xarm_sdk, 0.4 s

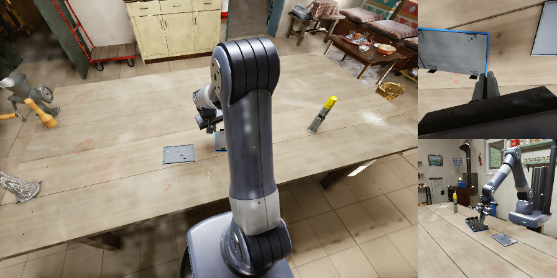R 534 -21 76, 14 -19 -97, -8 98 -20, 4. Base. Camera 14 134 689, 60 -16 -78, -25 -97 0
arm.set_servo_cartesian([534.3, -21.1, 76.3, -168.1, 6.7, -173.8])
arm.set_gripper_position(35)
base.move(0.0, 0.0, 0.0)

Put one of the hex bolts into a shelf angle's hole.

arm.set_servo_cartesian([546.8, -61.2, 69.0, -177.5, 18.1, -190.6])
arm.set_gripper_position(0)
base.move(0.0, 0.1, 0.0)
